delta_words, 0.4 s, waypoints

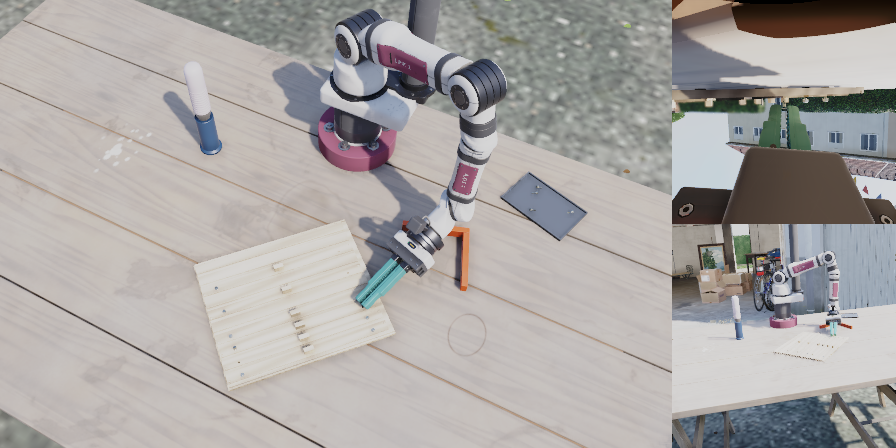R 55 1061 543, -70 33 -63, 64 -12 -76, 6. Camera 1091, 0 83 56, 100 0 0

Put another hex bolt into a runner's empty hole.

R right 1 down 2 tipaway 0 close 6
